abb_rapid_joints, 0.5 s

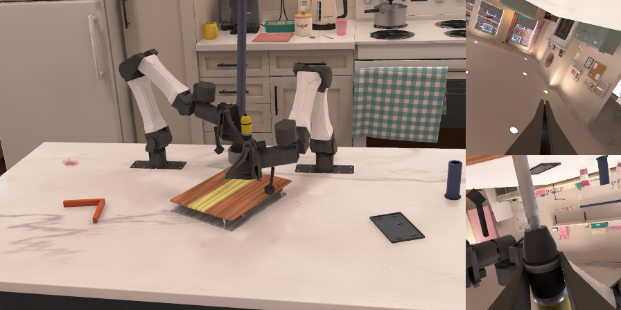R joints 65 -18 146 -27 91 1, 232 62 929, 43 88 -18, -90 44 1, 32. L joints 12 18 117 -37 29 5, 482 57 917, 30 -95 -7, 93 30 -21, 1. Camera 2036 417 1634, -90 -20 -38, -19 98 -6
T_ROB_R: MoveAbsJ [65.1,-18.4,145.6,-27.1,91.2,0.5], vmax, fine, tool0;
T_ROB_R: g_MoveTo 31.8;
T_ROB_L: MoveAbsJ [11.9,18.2,117.4,-37.2,29.4,4.9], vmax, fine, tool0;
T_ROB_L: g_MoveTo 1.5;

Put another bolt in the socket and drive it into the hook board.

T_ROB_R: MoveAbsJ [65.3,-18.8,145.4,-26.8,91.2,0.1], vmax, fine, tool0;
T_ROB_R: g_MoveTo 27.3;
T_ROB_L: g_MoveTo 0.0;
